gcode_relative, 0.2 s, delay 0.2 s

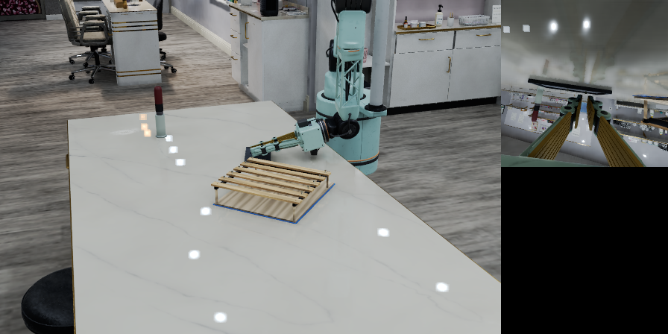R 543 378 35, 94 -21 -26, 22 98 1, 14. Base. Camera 1115 2313 786, -25 -89 -38, -96 28 -1

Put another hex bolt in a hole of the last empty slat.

G91 G1 X-0.4 Y1.0 Z-2.3 A0.0 B0.0 C-0.5 S10.2
